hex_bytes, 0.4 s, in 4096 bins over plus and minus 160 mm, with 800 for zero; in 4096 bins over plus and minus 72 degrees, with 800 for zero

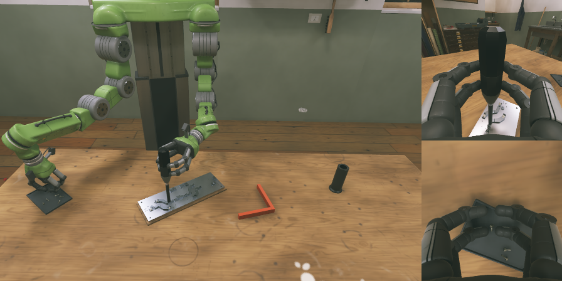R -601 713 746, 3 99 14, 99 -1 -15, 9, tips 18 -13 130, 18 12 131, -18 12 131, -18 -13 130. L -139 535 662, -52 12 -84, -85 0 53, 27, tips 18 21 146, 18 -22 146, -18 -22 146, -18 21 146. Base. Camera 717, 1 55 84, 100 -1 0

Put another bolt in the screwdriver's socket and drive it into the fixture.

800800800800800800FF88008418008007BA8008007BF7FB80083C7FE7F77FF7FE800800800E6D8008008008008008008008007F3800800800800800800
